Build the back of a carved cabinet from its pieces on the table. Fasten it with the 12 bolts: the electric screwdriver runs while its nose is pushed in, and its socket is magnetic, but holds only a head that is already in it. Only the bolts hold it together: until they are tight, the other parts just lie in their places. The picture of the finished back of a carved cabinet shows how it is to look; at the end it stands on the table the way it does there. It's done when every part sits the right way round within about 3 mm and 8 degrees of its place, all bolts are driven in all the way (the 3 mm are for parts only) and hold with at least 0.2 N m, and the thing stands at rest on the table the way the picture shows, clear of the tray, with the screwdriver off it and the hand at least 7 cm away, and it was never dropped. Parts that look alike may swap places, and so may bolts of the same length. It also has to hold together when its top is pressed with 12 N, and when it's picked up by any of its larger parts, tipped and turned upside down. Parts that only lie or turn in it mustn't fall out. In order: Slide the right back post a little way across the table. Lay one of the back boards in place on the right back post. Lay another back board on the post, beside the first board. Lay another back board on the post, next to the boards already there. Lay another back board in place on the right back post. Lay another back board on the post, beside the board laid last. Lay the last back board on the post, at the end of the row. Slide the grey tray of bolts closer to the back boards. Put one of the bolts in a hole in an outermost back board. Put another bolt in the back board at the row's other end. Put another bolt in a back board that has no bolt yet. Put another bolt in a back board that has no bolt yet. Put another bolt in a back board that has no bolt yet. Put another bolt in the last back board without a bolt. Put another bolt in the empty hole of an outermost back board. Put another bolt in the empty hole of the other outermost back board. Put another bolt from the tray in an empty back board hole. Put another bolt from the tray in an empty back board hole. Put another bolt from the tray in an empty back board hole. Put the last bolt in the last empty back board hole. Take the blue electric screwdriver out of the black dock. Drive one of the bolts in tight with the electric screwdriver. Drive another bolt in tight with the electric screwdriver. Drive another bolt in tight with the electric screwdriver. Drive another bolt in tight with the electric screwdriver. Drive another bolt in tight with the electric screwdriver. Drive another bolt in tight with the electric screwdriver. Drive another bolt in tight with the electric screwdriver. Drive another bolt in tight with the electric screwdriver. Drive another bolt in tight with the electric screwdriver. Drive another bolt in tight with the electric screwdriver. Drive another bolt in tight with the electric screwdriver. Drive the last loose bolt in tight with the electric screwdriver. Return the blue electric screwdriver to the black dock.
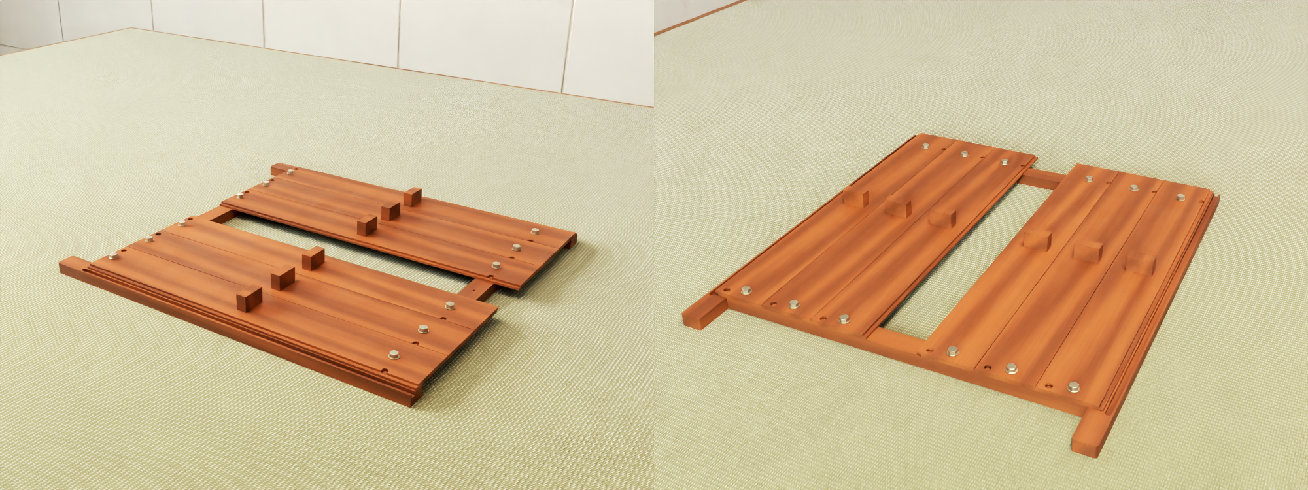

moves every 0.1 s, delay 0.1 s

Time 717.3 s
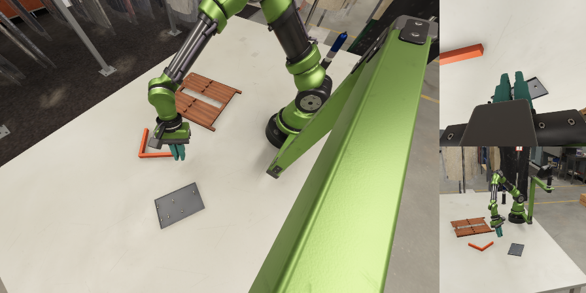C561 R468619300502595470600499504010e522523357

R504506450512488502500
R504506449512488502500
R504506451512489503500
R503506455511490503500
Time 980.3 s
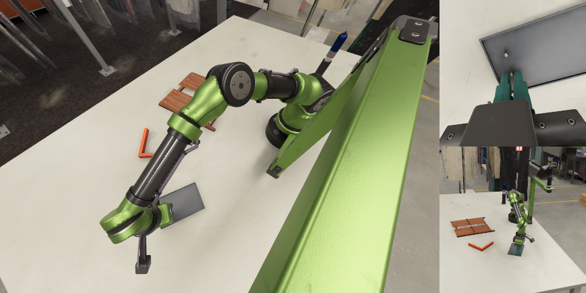C561 R460632255499600505595499531007e507548309

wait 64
R500498501
R500495501
R500491506
R501487513e500489514
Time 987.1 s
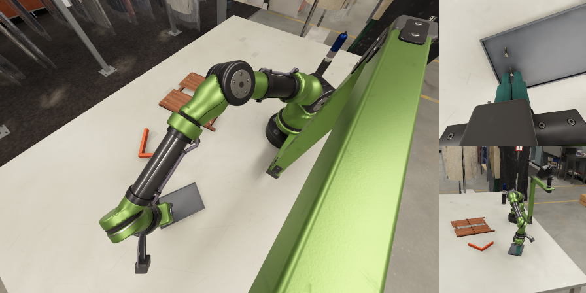C561 R460631255499600505595499531006e507547309

R502484524
R503484535
R505486543499501499500
R506488548497502498500
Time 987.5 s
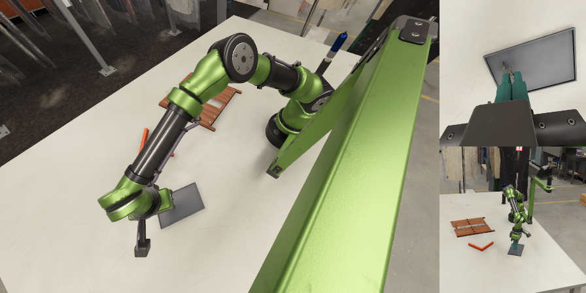C561 R461624265499600505595500531006e508540318

R507490550494504498500
R509492548490506497500
R510494545488507496500e514485553
R511494542486508496500
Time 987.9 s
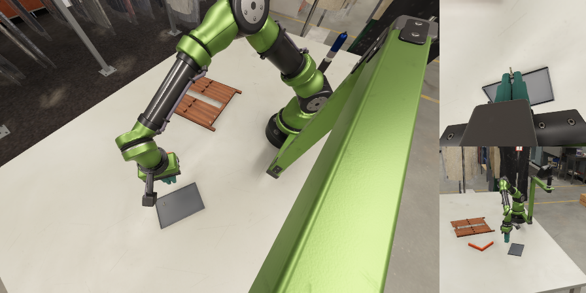C561 R464620286501600496597500525006e513529337

R512495539484509496500
R513497537484509497500
R514498537484509498500
R515498537484509498500e526504552
